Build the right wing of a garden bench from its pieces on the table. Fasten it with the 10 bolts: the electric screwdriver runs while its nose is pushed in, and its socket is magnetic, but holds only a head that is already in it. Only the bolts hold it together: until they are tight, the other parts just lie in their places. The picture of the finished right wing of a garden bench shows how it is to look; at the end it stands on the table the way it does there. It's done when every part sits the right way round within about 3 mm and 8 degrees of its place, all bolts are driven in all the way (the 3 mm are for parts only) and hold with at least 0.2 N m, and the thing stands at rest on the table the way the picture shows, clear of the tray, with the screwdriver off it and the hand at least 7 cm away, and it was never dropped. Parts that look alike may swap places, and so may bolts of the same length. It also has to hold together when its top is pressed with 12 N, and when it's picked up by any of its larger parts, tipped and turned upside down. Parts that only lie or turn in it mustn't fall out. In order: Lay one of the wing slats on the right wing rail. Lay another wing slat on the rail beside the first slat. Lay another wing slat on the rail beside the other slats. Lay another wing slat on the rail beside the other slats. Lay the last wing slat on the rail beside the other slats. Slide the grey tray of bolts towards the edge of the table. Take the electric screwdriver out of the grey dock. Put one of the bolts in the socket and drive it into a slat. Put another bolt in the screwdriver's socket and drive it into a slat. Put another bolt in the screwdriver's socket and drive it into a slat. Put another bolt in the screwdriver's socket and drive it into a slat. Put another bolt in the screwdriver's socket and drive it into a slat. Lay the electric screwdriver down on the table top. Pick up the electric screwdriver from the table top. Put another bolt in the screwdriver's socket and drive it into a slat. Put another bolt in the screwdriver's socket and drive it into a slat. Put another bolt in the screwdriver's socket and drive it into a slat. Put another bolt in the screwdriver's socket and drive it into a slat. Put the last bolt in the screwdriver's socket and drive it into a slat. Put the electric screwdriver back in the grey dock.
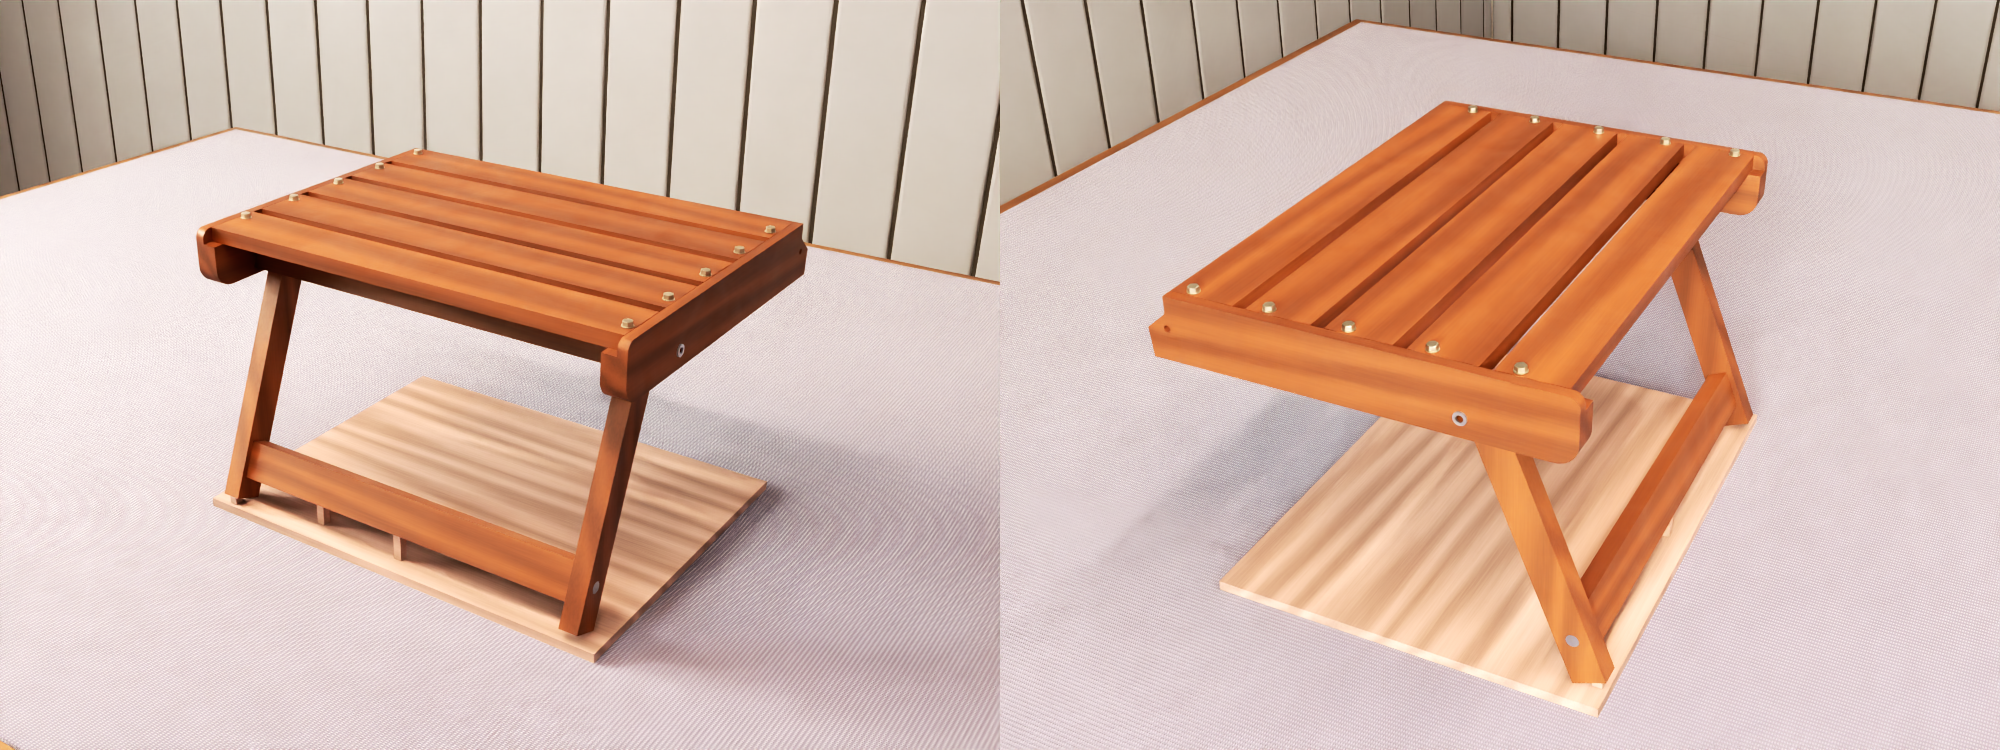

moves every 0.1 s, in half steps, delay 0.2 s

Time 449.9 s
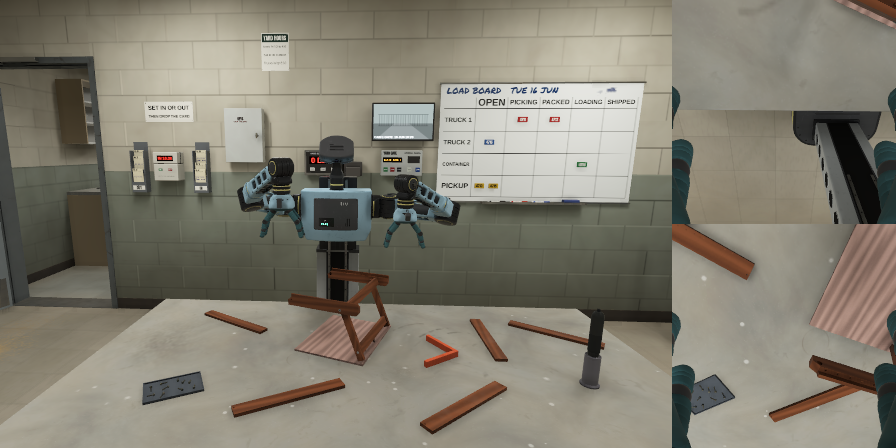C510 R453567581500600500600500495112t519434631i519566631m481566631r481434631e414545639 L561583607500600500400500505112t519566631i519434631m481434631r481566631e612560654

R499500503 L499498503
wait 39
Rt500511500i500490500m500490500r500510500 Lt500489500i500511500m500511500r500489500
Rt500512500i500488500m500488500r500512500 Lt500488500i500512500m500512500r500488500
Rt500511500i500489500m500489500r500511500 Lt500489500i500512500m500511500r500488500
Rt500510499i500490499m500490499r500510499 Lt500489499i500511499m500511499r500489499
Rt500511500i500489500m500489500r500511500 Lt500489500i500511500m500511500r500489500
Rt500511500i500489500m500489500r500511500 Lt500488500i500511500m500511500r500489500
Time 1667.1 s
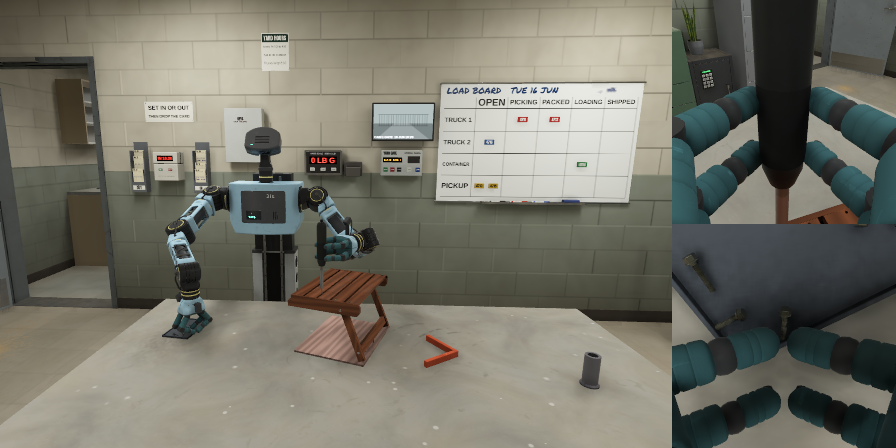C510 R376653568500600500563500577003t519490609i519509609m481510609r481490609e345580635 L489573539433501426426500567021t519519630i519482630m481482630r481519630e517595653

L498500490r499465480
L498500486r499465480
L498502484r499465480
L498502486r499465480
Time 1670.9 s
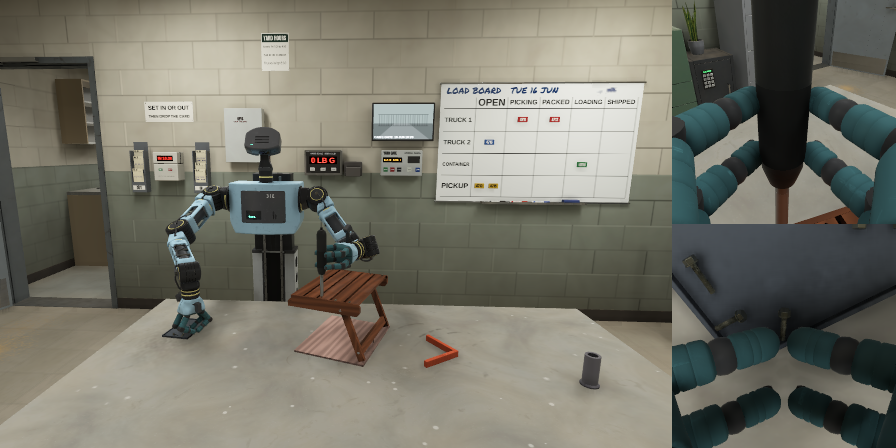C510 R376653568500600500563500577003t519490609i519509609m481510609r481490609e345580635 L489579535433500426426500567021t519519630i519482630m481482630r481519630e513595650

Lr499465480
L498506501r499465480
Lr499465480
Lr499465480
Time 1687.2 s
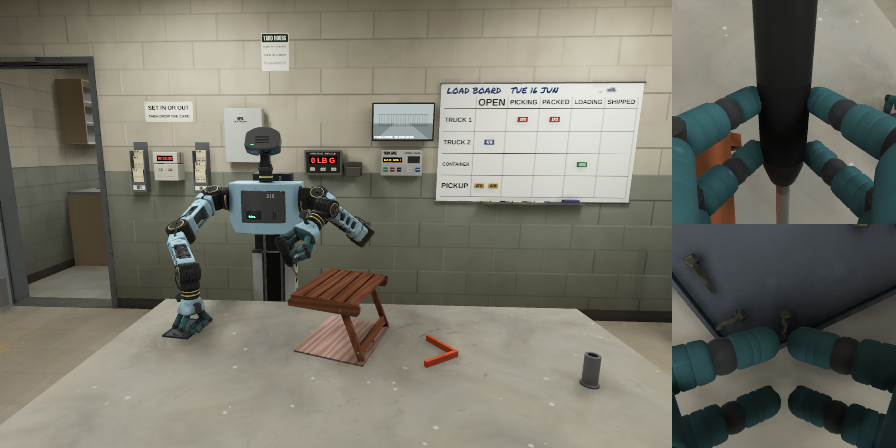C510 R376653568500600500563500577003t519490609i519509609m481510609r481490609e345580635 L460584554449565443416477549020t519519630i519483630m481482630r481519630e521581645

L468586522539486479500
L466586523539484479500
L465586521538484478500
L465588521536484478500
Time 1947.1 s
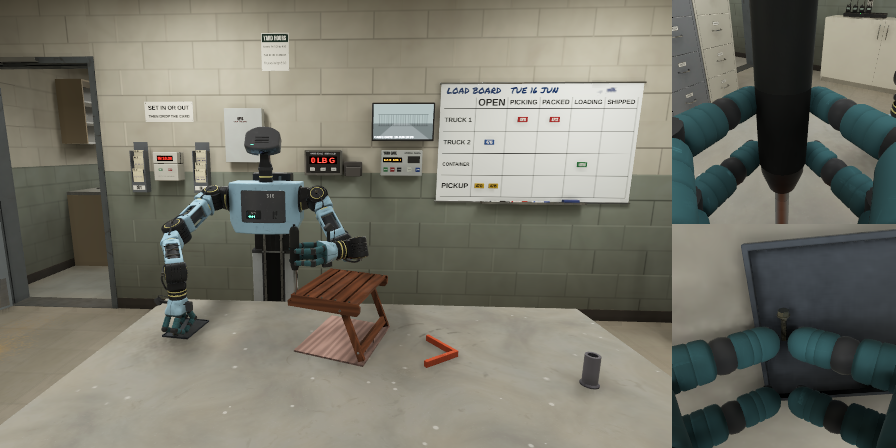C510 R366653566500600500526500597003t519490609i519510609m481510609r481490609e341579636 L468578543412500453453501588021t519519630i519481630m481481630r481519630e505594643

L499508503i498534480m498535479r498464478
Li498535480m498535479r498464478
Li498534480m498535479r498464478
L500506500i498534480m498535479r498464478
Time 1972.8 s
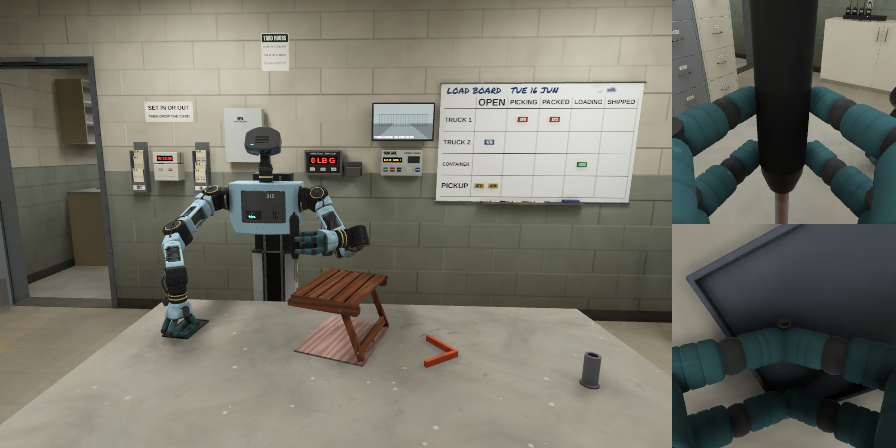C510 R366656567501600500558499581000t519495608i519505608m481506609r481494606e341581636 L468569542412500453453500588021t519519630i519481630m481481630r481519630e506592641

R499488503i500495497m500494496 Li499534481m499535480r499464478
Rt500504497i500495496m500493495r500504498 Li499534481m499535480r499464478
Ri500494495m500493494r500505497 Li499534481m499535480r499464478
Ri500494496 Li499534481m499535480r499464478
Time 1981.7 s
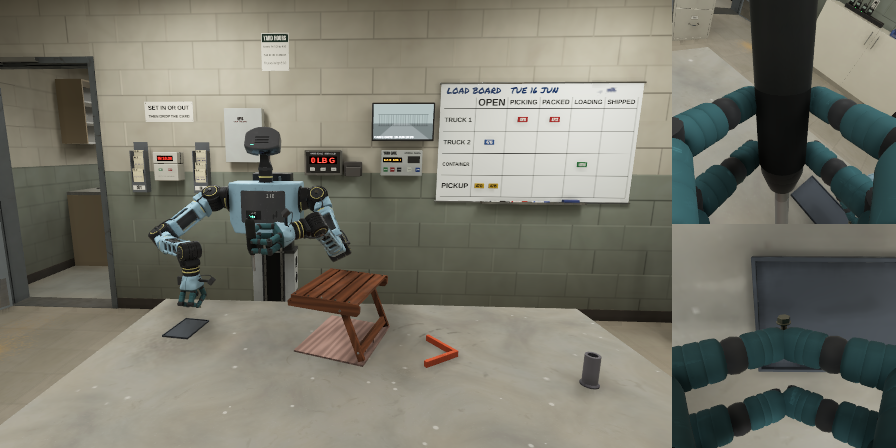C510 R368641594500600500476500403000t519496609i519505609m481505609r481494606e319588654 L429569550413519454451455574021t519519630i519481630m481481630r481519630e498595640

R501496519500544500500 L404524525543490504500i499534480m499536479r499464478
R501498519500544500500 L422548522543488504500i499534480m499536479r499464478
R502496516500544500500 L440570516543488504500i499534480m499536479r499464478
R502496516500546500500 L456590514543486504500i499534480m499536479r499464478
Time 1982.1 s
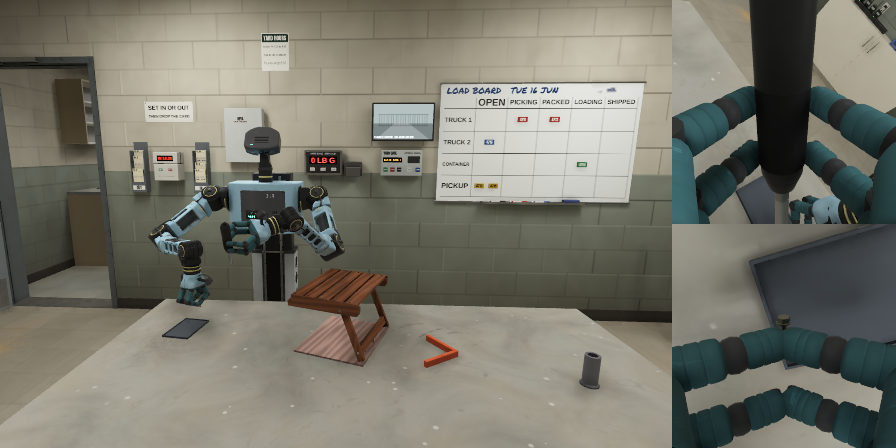C510 R368641597500600500451500413000t519496609i519505609m481505609r481494606e319589656 L410571554415528455448437558021t519519630i519481630m481481630r481519630e491594637

R503496518500546500500 L467604509543486504500i499534480m499536479r499464478
R503496518500546500500 L470614512543486504500i499534480m499536479r499464478
R503496518500544500500 L474616511543484504500i499534480m499536479r499464478
R504496514500542500500 L474616511540482503500i499534480m499536479r499464478
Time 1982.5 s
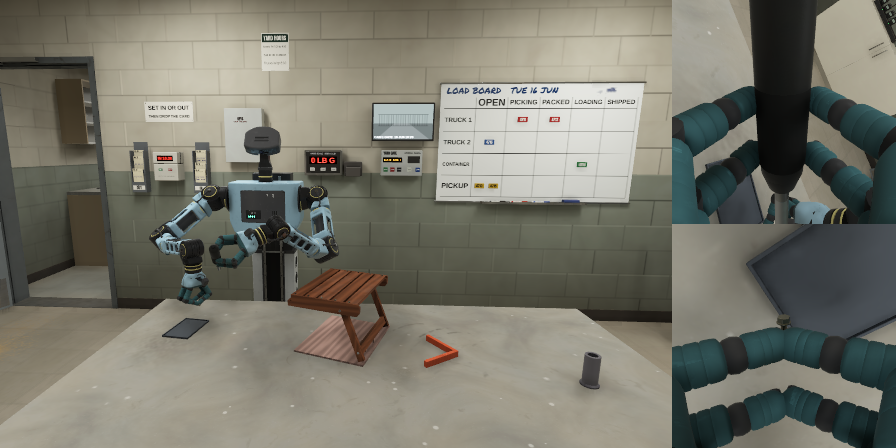C510 R369641600501600500429500429000t519496609i519505609m481505609r481494606e318591658 L403588556418537457447423535021t519519630i519481630m481481630r481519630e486598640

R504498509501538502500 L473618509540482503500i499534480m499536479r499464478
R507498501501530502500e506502493 L475618508539480501500i499534480m499536479r499464478e469516513
R509498496500522500500 L475616508539480501500i499534480m499536479r499464478
R510498492 L475612508539480501500i499534480m499536479r499464478
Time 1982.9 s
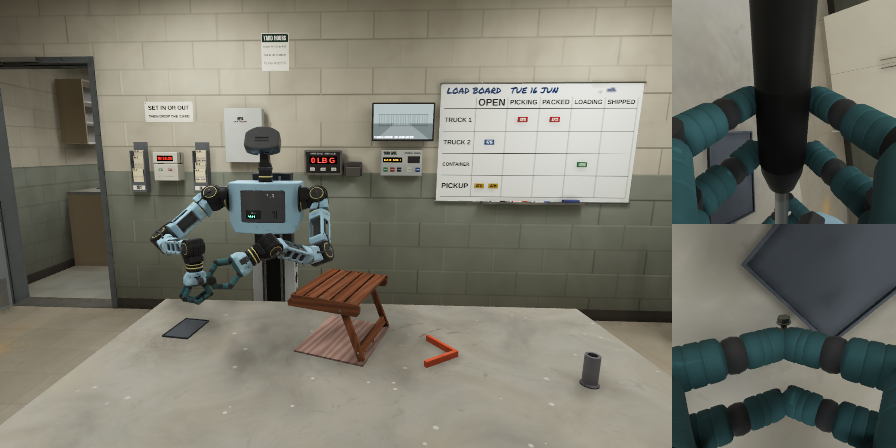C510 R369640601500600500414500449000t519496609i519505609m481505609r481494606e319592659 L398609557421546459446416510021t519519630i519481630m481481630r481519630e480602643

R508498492 L475606513535482501500i499534480m499536479r499464478
L474590520530484500500i499534480m499536479r499464478
L476572525524486501500i499534480m499536479r499464478
L478548531i499534480m499536479r499464478
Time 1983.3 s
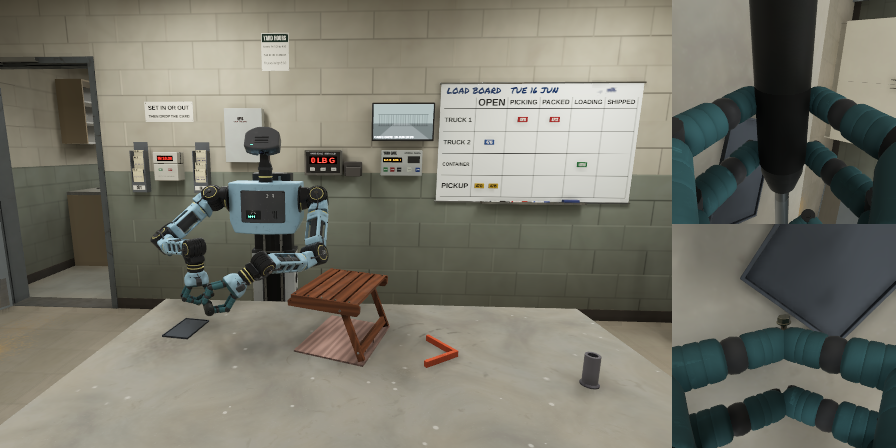C510 R370640600500600500411501455000t519496609i519505609m481505609r481494606e320592658 L393628559425554462447416484021t519519630i519481630m481481630r481518630e474604645

L483530531m499536479
L487514527502498499500m499536479
L492506518m499536479
L496500510m499536479
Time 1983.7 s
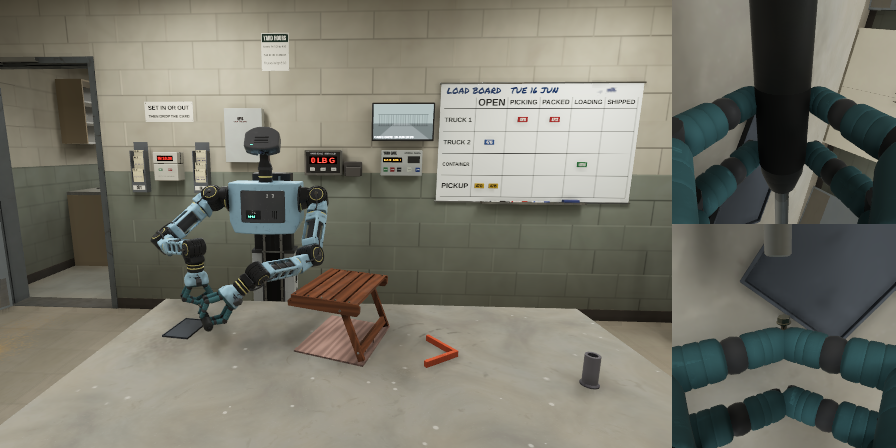C510 R370640600500600500411501455000t519496609i519505609m481505609r481494606e320592658 L389637563427557463449418475021t519519630i519481630m481481630r481519630e472606648

Lm499536479
L502498504m499536479
Lm499536479
Lm499536479
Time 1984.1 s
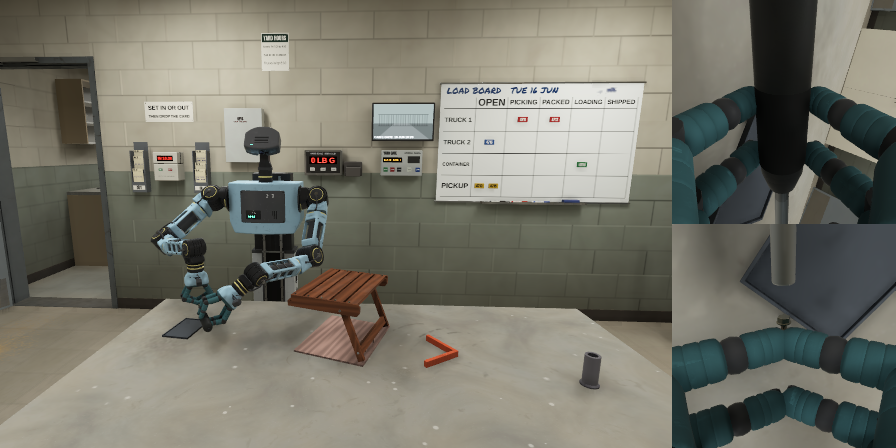C510 R370640600500600500411501455000t519496609i519505609m481505609r481494606e320592658 L388638565427557463449418474021t519519630i519481630m481481630r481519630e471607649

Lm499536479
Lm499536479
Lm499536479
Lm499536479
Lm499536479
Lm499536479
Lm499536479
Lm499536479
Lm499536479
Lm499536479
Lm499536479
Lm499536479
Lm499536479
Lm499536479
Lm499536479
Lm499536479
Lm499536479
Lm499536479
Lm499536479
Lm499536479
Lm499536479
Lm499536479
Lm499536479
Lm499536479
Rt500504497i500493494m500492494r500506497
R503498501t500505496i500492493m500492493r500506496
R504498498
R506500493r500506496
R507500491
R507500491
R507498491
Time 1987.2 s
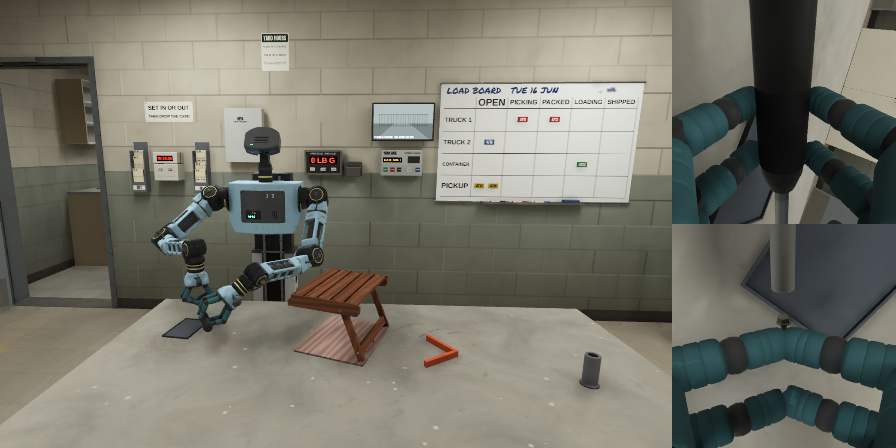C510 R371640599500600501411501455000t519496609i519504609m481505609r481495606e321592657 L388638565427558463449418474021t519519630i519481630m481481630r481519630e472607649

R508498492
R506498493
R505500496
R505498496
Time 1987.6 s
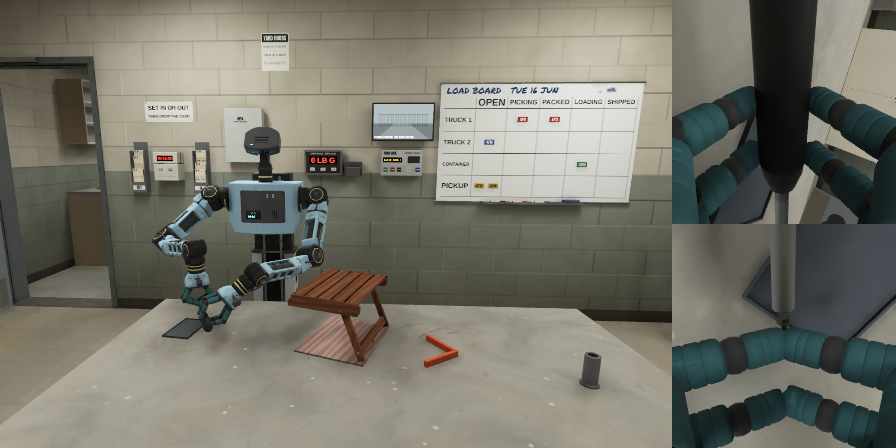C510 R372640597500600501411501455000t519496609i519504609m481505609r481495606e322592655 L388638565427558463449418474021t519519630i519481630m481481630r481519630e472607649

R505498496
R503498497
R503498497
R505498496
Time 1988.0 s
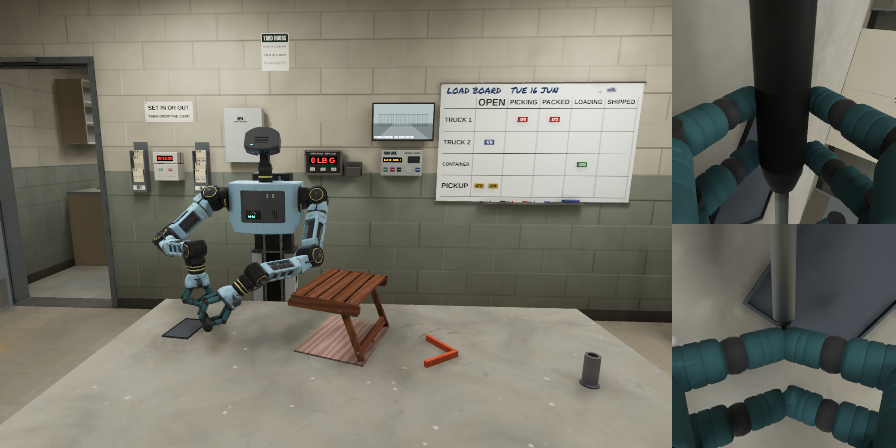C510 R372640596500600501411501455000t519496609i519504609m481505609r481495606e323592655 L388638564427557463449418474021t519519630i519481630m481481630r481519630e472607649

R504498494
R504498494
R504498494i500491492
R507498495
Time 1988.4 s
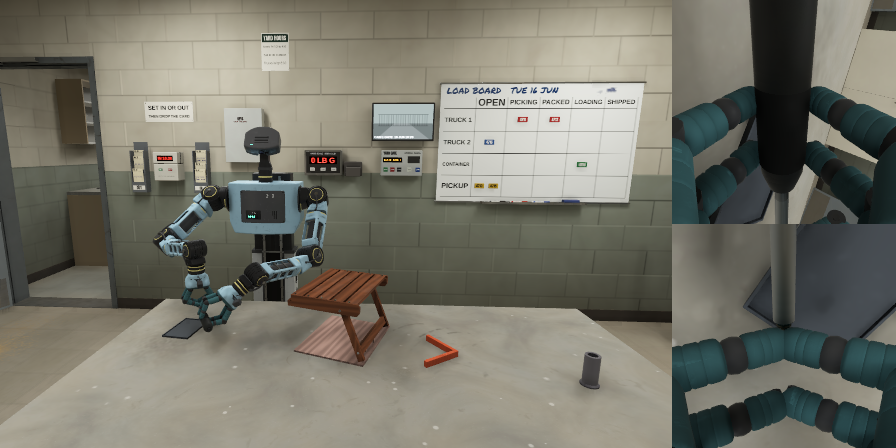C510 R372641595500600501411501455000t519496609i519505609m481505609r481495606e323592654 L389638564427557463449418474021t519519630i519481630m481481630r481519630e472607649

R506498493
hold
R504498494
hold
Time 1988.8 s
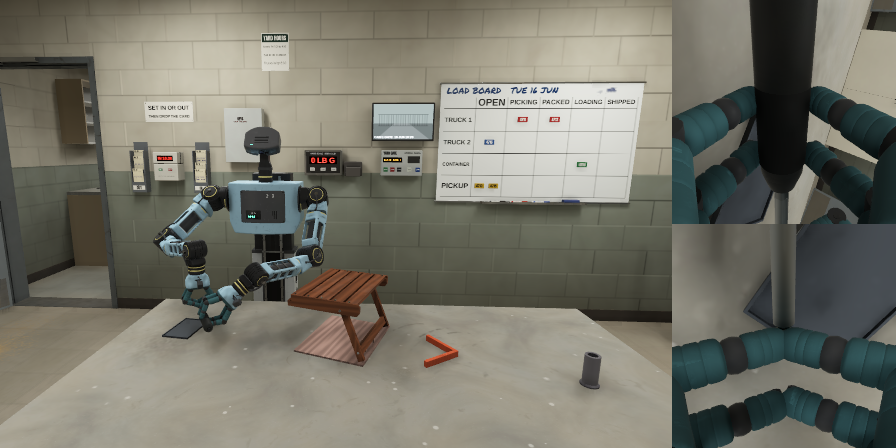C510 R373641594501600500411501455000t519496609i519505609m481505609r481495606e324592654 L389638564427557462449418474021t519519630i519481630m481481630r481518630e472607649

hold
R504496498
hold
hold
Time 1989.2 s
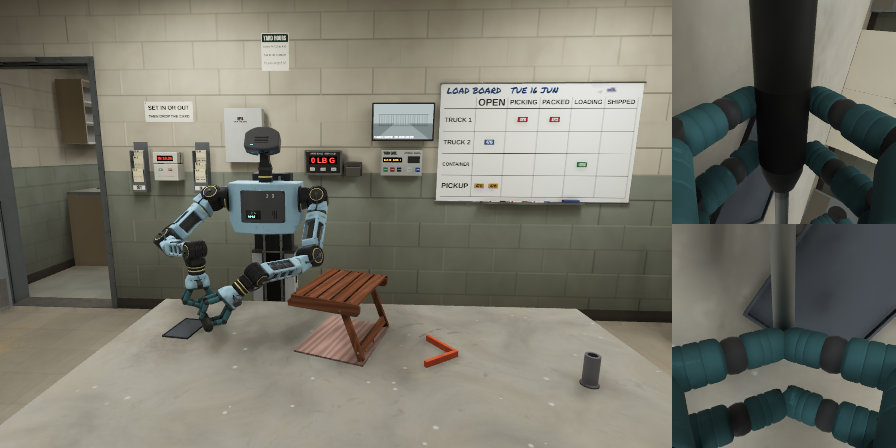C510 R373641594500600500411501455000t519495609i519505609m481505609r481495606e324592653 L389638564427558462448418474021t519519630i519481630m481481630r481519630e472607649

R504498498
Ri500492493r500506497
Rr500506496
hold
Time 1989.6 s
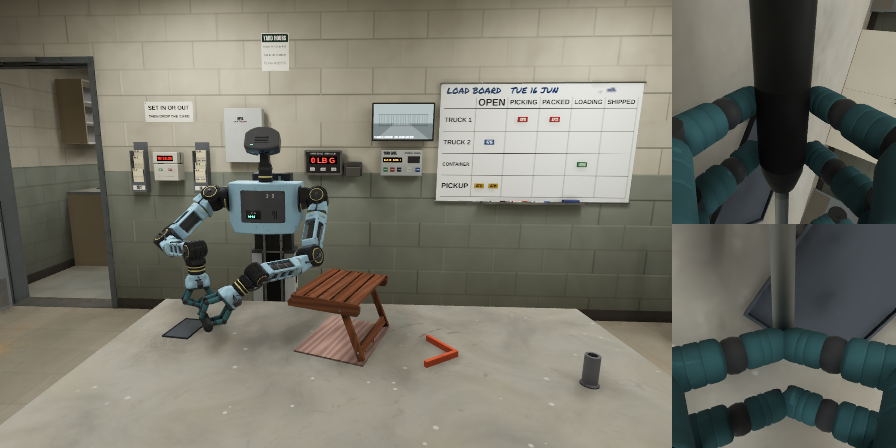C510 R373641594500600500411501455000t519496609i519505609m481505609r481495606e324592653 L389638564427558462448418474021t519519630i519481630m481481630r481519630e472607649

hold
Rt500504497r500506497
hold
hold
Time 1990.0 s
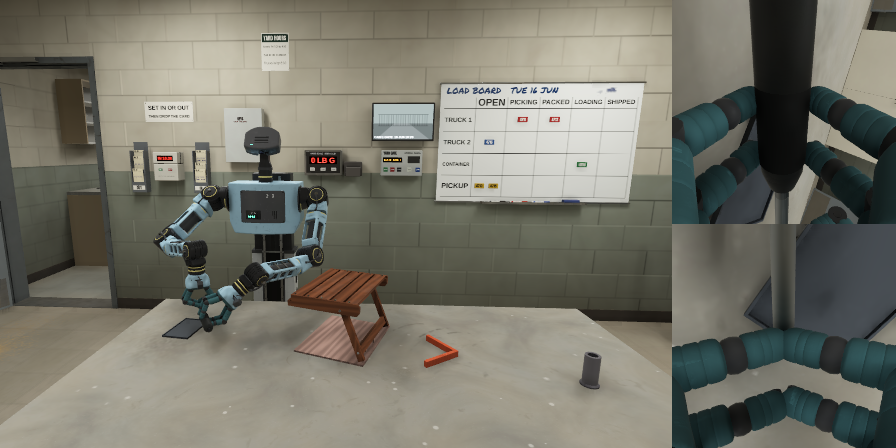C510 R373641594500600500411501455000t519496609i519505608m481505609r481495606e324592653 L389638564427558462448418474021t519519630i519481630m481481630r481519630e472607649

Rt500505496
Rm500491493r500506496
R503498501t500504497i500493494m500493494r500505497
R501498502t500501499i500498498m500498498r500502499
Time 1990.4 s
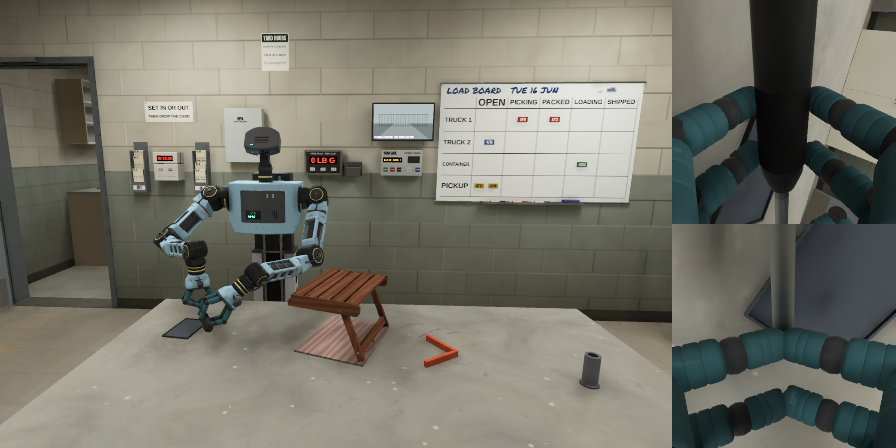C510 R373641594500600500411501455000t519495609i519505609m481505609r481495607e324592653 L389638564427558462448418474021t519519630i519481630m481481630r481519630e472607649

R500498504t500499500i500501500m500501500r500499500 Lr500465479
R500498504t500496500i500504500m500503500r500497500
R500498504t500499500i500501500m500500499r500499500 L500496504
R499498507t500497500i500503500m500502499r500498500 L503496501
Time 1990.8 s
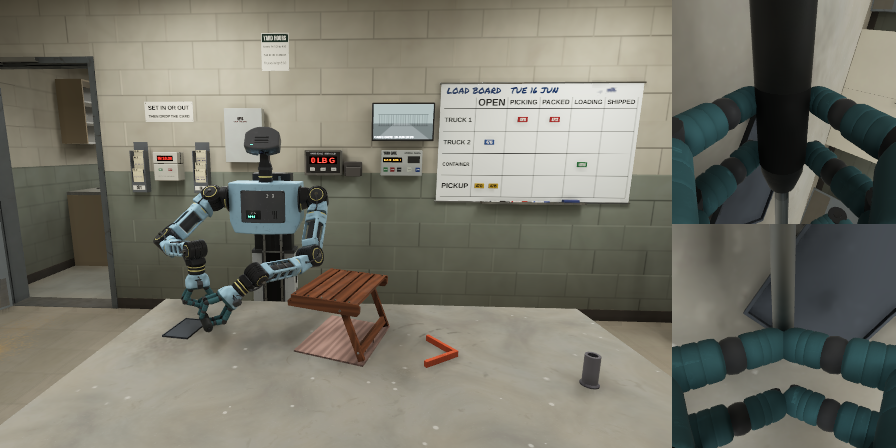C510 R373641595500600500411501455000t519494608i519505608m481507610r481493607e324592654 L389638564427558463448418474021t519519630i519481630m481481630r481519630e472607649

R498498510t500495500i500506500m500505499r500495500 L505494496
R495498515i500507501m500505500r500496502 L514488486
R491496521i500504501m500503500 L521482478498502501500
R486492528 L534470477494504500500
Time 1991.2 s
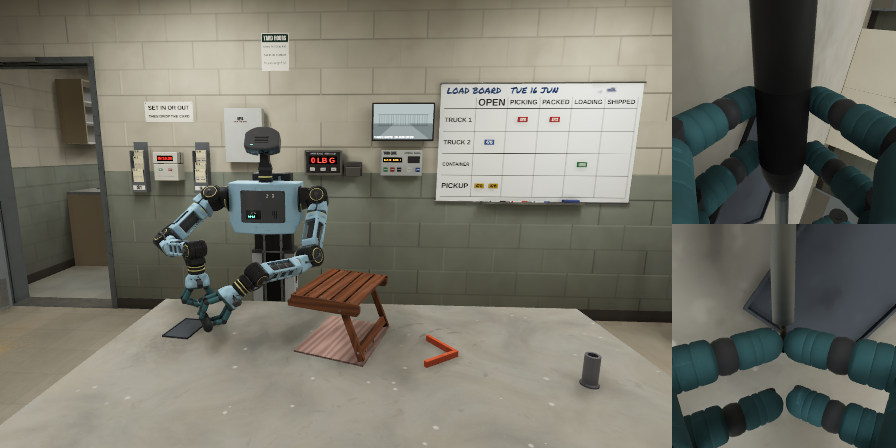C510 R372641596501600500411501455005t519489608i519510608m481511609r481490607e323592655 L389638563427558463449418474021t519519630i519481630m481481630r481519630e472606648

R482486534497500497500 L547460487487506499500e537496491
R477472533491498493500t500502499i500497498m500497498r500502499 L564452503480508498500
R474454532486496488500t500504498i500494496m500494496r500505497 L578446521473512498500
R473430524480494482500t500505497i500492495m500492495r500507495 L592442538467514499500
